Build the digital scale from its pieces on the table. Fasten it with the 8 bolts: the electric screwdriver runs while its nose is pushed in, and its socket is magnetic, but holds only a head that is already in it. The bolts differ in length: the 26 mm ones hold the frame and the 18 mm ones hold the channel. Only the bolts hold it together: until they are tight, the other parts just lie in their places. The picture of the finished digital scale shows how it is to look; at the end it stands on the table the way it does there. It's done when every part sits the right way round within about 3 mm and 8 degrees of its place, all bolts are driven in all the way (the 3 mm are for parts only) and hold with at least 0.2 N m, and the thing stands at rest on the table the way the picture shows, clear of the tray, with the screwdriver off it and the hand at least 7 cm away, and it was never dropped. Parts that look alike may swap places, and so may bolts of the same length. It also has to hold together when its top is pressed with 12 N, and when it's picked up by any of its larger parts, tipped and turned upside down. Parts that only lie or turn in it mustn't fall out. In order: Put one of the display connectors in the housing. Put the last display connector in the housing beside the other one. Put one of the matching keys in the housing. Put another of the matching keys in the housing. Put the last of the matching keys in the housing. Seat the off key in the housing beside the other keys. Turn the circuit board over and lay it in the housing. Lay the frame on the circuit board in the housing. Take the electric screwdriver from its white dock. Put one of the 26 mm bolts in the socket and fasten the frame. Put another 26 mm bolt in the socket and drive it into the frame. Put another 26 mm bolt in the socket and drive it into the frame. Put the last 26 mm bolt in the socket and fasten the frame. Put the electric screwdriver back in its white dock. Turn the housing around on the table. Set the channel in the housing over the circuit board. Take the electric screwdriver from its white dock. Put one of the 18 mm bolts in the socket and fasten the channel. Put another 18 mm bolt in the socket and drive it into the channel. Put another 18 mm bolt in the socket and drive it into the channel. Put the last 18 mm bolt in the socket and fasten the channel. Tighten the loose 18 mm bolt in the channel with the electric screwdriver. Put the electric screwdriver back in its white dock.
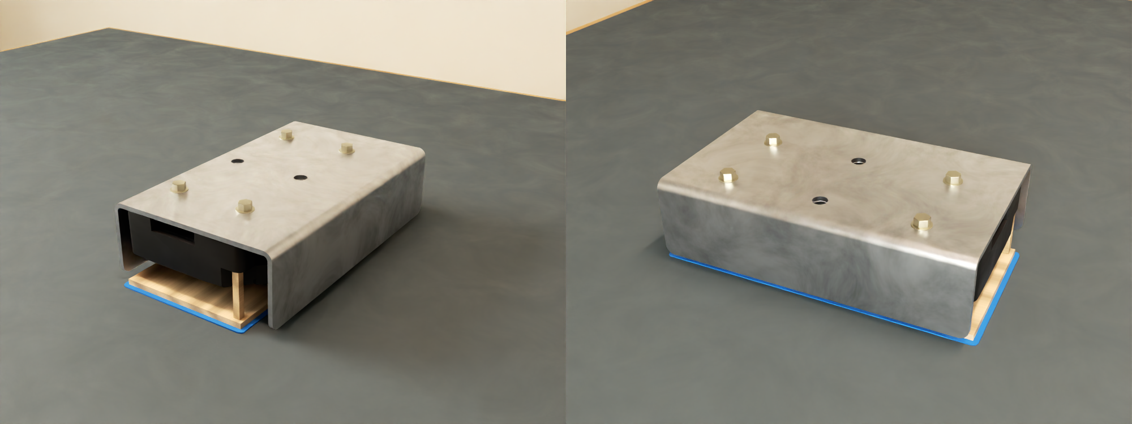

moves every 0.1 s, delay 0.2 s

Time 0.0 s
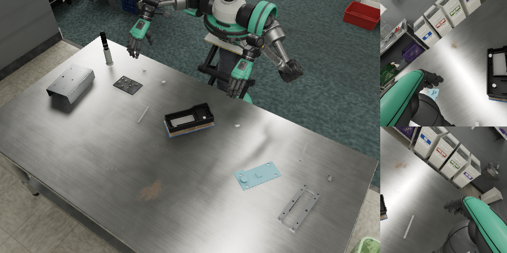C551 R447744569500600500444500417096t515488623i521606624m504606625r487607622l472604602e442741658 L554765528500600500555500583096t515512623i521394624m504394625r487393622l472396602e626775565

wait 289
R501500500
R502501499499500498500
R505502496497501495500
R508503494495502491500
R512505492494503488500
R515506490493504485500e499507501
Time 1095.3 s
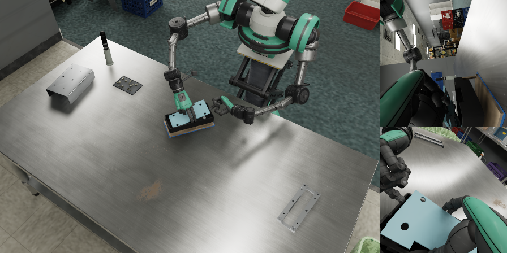C551 R502816532519598507532500405081t515501625i524597626m506598626r490543556l478542551e487761635 L528813538411546506506525403000t521456581i517453624m507457574r490459566l478461559e639805554

hold
hold
hold
L500499500
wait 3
Rt501516500
hold
hold
Rt501515501i499491501
hold
hold
Rt502516501i500492501
hold
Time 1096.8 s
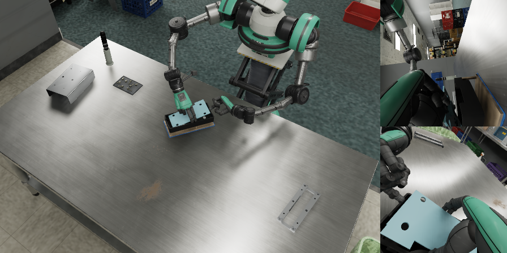C551 R502816532519598507532500405081t515501625i524597626m506598626r490543556l478542551e487761635 L528813538411546506506525403000t521456581i517453624m507457574r490459566l478461559e639805554

hold
Rt501516501
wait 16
Rt500516500
hold
hold
hold
Rt501515501
hold
hold
Rt501516501
hold
hold
Ri499491501
L499500500
L496502499
L493502498
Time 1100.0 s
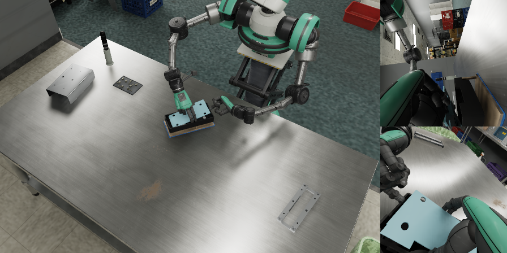C551 R502816532519598507532500405081t515501625i524597626m506598626r490543556l478542551e487761635 L528813538411546506506525403000t521456581i517453624m507457574r490459566l478461559e639805554

L494502498
L496501498
L497498499
hold
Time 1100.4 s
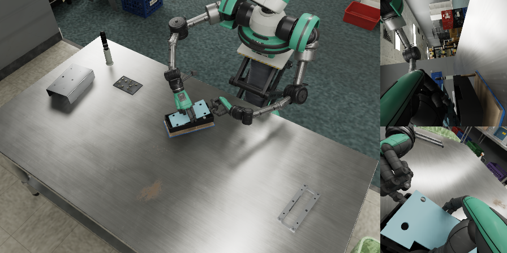C551 R502816532519598507532500405081t515501625i523597625m506598626r490543556l478542551e487761635 L526814537412546506506525403000t521456581i517453624m507457574r490459566l478461559e636804554

hold
hold
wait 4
L499499500
L499498500
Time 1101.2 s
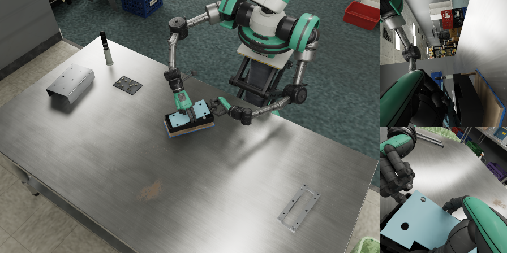C551 R502816532519598507532500405081t515501625i523597625m506598626r490543556l478542551e487761635 L525814536411546506506525403000t521456581i517453624m507457574r490459566l478461559e636804553

Li499497501
hold
R501500500
Li500498501
hold
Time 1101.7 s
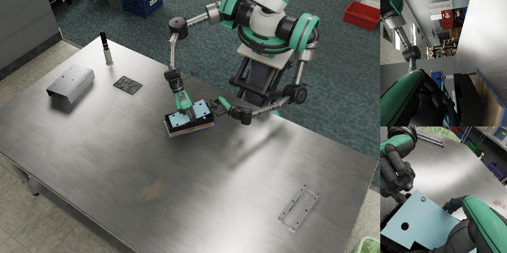C551 R502816532519598507532500405081t515501625i523597626m506598626r490543556l478542551e487761635 L525813536412546506506525403000t521456581i517450625m507457574r490459566l478461559e635804553

Li500499500
R500500500 Li500503499
hold
Rt501515501 Li499500500
Rt500507501i500496501m500497500 Li500502499
Rt500499500i500500501m500501500
Ri500501500 Li500503499
Rt500498500i500501500m500502500
Rt500498500i500502500m500502500 Li500502499
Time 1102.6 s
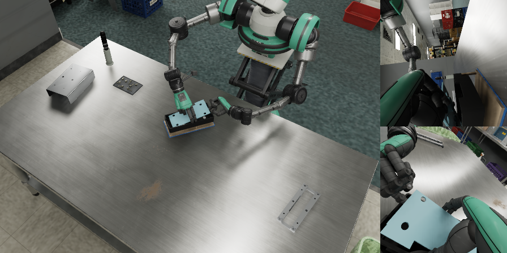C551 R502816532519598507532500405084t515499625i524598626m506599626r490543556l478542551e487761634 L525813536411546506506525403000t521456581i517454624m507457574r490459566l478461559e635804553

Rt500498500m500502500 Li500499500
Rm500501500
Rt500499500
Rt500497500i500501500r500500503l500500503 Li499497501
Rr500498506l500499504
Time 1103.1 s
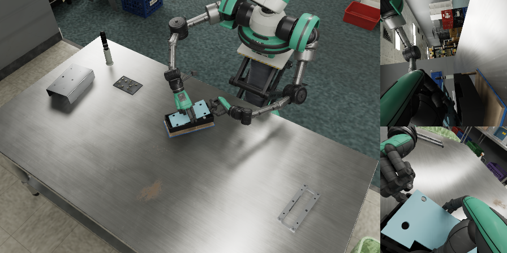C551 R502816532519598507532500405089t515497625i524601626m506601626r490543556l478542551e487761634 L525813536411546506506525403000t521456581i518454624m507457574r490459566l478461559e635804553

Rt500497500r500499504l501498506
Rr500498505
R500495500l500500502
R500488500r500498503l500500502 Li500501499
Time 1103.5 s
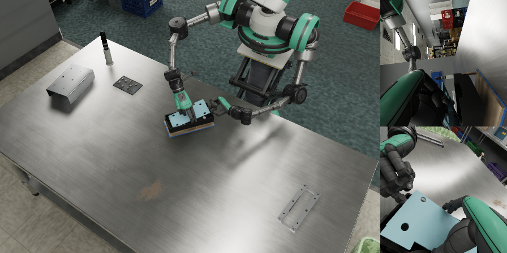C551 R502816532519598507532500405093t515493625i524602626m506601626r490542561l478540556e487761634 L525813536411546506506525403000t521456581i517452624m507457574r490459566l478461559e635804553

R497482501t500499500r500500502 L501502501i500502499
R493479503r500500502e497489503 L501506501
R491479504l501499501 L501508501i501506498
R490482505 L502508501i500502499
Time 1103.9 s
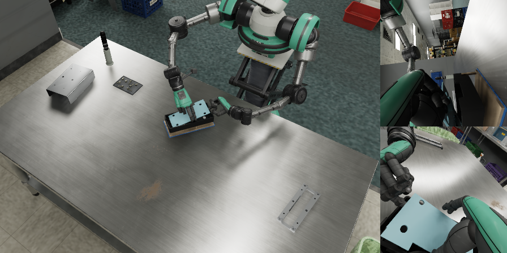C551 R501810533519598507532500405094t515492624i524602626m506601626r490540565l478540559e486758635 L525814537411546506506525403000t521456581i517453624m507457574r490459566l478461559e636804554

R492488505 L502508501501500498500i501504499
R497495503 L502508500501500495500i501504498
L501506500502500492500i501505498
L501504500504500488500
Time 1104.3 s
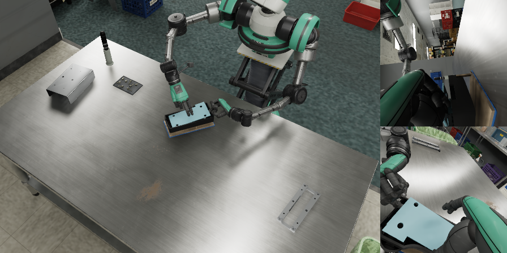C551 R497804534519598507532500405094t515492624i524602626m506601626r490540566l479539560e485756637 L526818537413548507507526404000t521456581i518457622m507457574r490459566l478461559e636804554

L502502500505500485500
L502500501505500483500i499499501
L503498501504500485500i499493503
L504495501503500488500
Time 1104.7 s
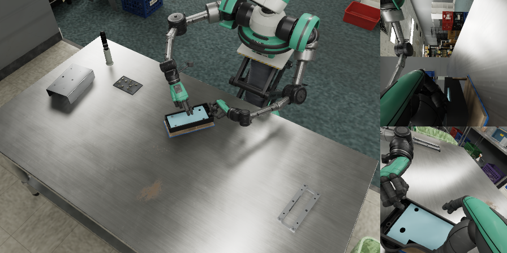C551 R497804534519598507532500405094t515492624i524602626m506601626r490540566l479539560e485756637 L527820537423563510512530405000t521456581i519461621m507457574r490459566l478461559e633801550

L503496501502500493500i500498501
R500499500 L501498501501500497500
hold
Li499498501
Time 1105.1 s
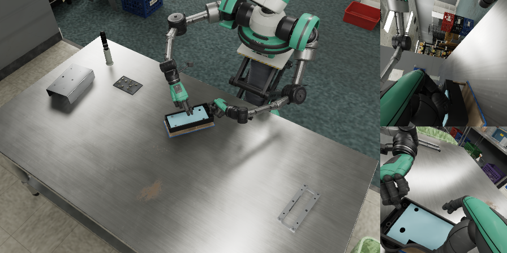C551 R497804534519598507532500405094t515492624i524602626m506601626r490540566l479539560e485756637 L528820538433573513517532407000t521456580i518455623m507457574r490459566l478461559e632799548

Li499498501
hold
hold
hold
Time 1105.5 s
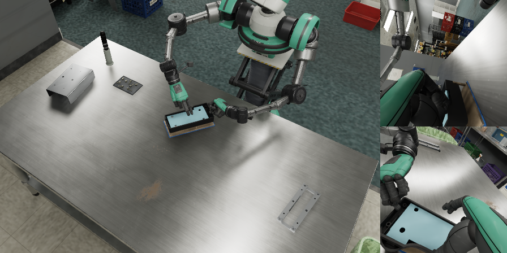C551 R497804534519598507532500405094t515492624i524602626m506601626r490540566l479539560e485756637 L528820538434574513517532407000t521456581i517453624m507457574r490459566l478461559e632799548

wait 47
L501496501
L503492501
L505485501
L506478502
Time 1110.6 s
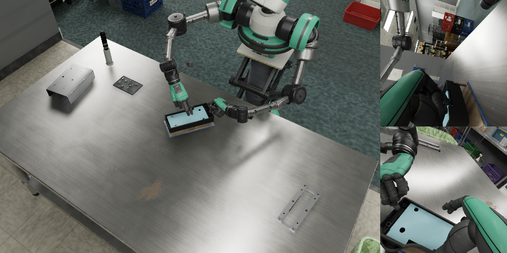C551 R497804534519598507532500405094t515492624i524602626m506601626r490540566l479539560e485756637 L529818538434574513517532407000t521456581i517453624m507457574r490459566l478461559e633799548

L506476502
L506478502
L504485501
hold
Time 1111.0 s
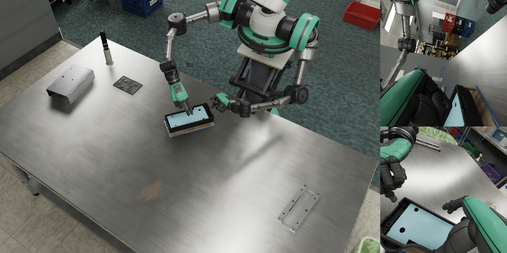C551 R497804534519598507532500405094t515492624i524602626m506601626r490540566l479539560e485756637 L531808539434574513517532407000t521456581i517453624m507457574r490459566l478461559e635798546

L500499500
Le501497498
hold
hold
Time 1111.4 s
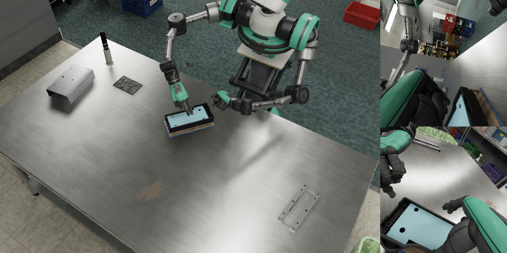C551 R497804534519598507532500405094t515492624i524602626m506601626r490540566l479539560e485755637 L532807539434574513517532407000t521456581i517453624m507457574r490459566l478461559e635797546

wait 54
Ri500499500
Rt501508501i497490502m500493499
Rt503535493i494479503m499467491
Rt505549471i494458501m499448469l499500500
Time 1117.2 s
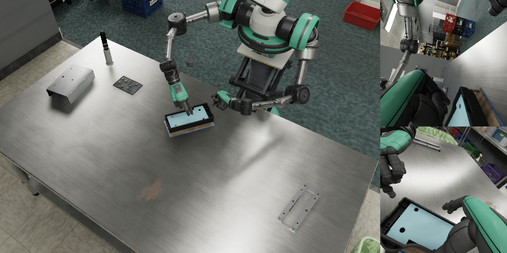C551 R497804534519598507532500405093t515493624i523600626m506601626r490540566l479539560e485755637 L532807539434574513517532407000t521456581i517453624m507457574r490459566l478461559e635797546

Rt505538460i497457497m500456454
Rt503516464i500476497m501478461
Ri500493498m501495480
Rt500500493i500496499
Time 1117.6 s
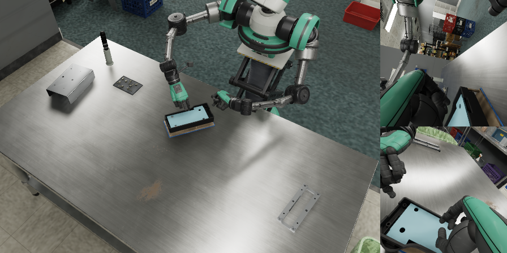C551 R497804534519598507532500405000t520544593i517555627m505546586r490540566l478539560e485755637 L532807539434574513517532407000t521456581i517453624m507457574r490459566l478461559e635797546

Rt500500497
hold
hold
R501500501
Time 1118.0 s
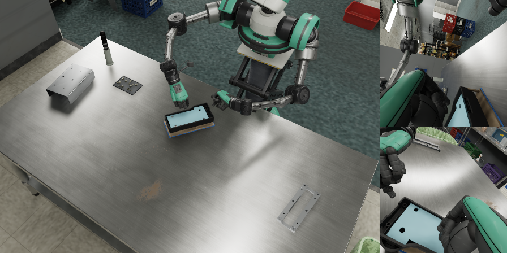C551 R497804534519598507532500405000t521544580i517548625m506544575r490540566l478539560e485755637 L532807539434574513517532407000t521456581i517453624m507457574r490459566l478461559e635797546

R507501504498500499500
R514502508495499499500
R521504514492498498500
R527505519490498498500
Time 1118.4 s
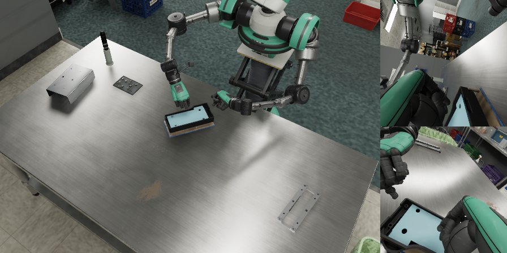C551 R500804536520598504532497405000t521544580i517548625m506544575r490540566l478539560e484756640 L532807539434574513517532407000t521456581i517453624m507457574r490459566l478461559e635797546

R528509520490498497500
R525512518492498497500
R516514511495499498500
R506514504
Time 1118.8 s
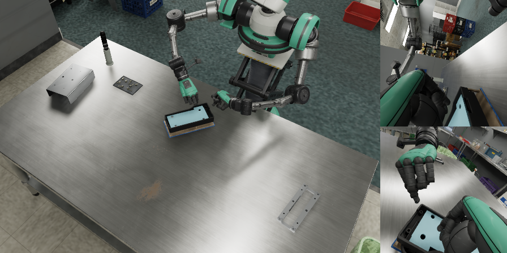C551 R512808544524597490535482408000t521544580i517548625m506544575r490540566l478539560e483760653 L532807539434574513517532407000t521456581i517453624m507457574r490459566l478461559e635797546

R501509501
R500503500
Re499496499
hold
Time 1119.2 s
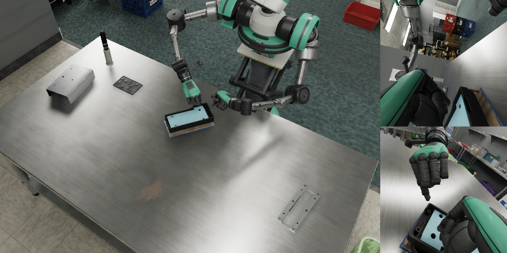C551 R513812545524596489535481408000t521544580i517548625m506544575r490540566l478539560e483761654 L532807539434574513517532407000t521456581i517453624m507457574r490459566l478461559e635797546

hold
hold
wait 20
R500504500
R500510500499500500500
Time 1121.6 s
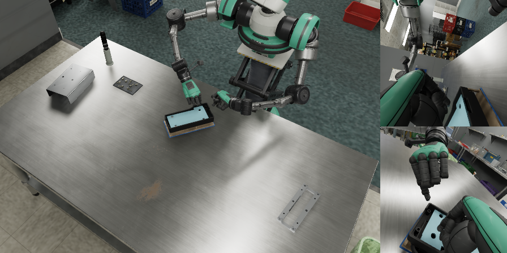C551 R513812545524596489535481408000t521544580i517548625m506544575r490540566l478539560e483760654 L532807539434574513517532407000t521456581i517453624m507457574r490459566l478461559e635797546

R501514499
R500515499499500500500
R500511499
R500504500
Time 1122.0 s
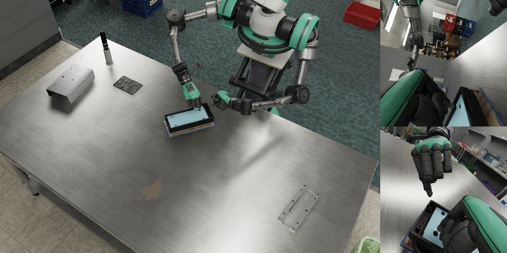C551 R513818544525596488535480409000t521544580i517548625m506544575r490540566l478539560e483763654 L532807539434574513517532407000t521456581i517453624m507457574r490459566l478461559e635797546

hold
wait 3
R500500500
R500502500
R501504500
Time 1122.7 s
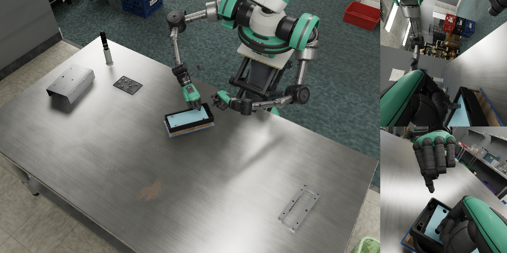C551 R513819544524596488535479409000t521544580i517548625m506544575r490540566l478539560e483763654 L532807539434574513517532407000t521456581i517453624m507457574r490459566l478461559e635797546

R501505500
R500504500
hold
hold
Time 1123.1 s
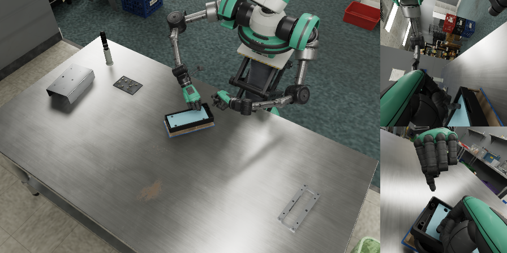C551 R513821544525596488535479409000t521544580i517548625m506544575r490540566l478539560e484764653 L532807539434574513517532407000t521456581i517453624m507457574r490459566l478461559e635797546

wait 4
R500500501
R502501501
R504501502
R505500502
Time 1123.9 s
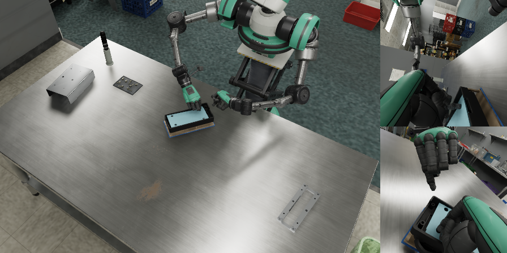C551 R513821544524596488535479409000t521544580i517548625m506544575r490540566l478539560e484764653 L532807539434574513517532407000t521456581i517453624m507457574r490459566l478461559e635797546

R504500502
hold
hold
hold
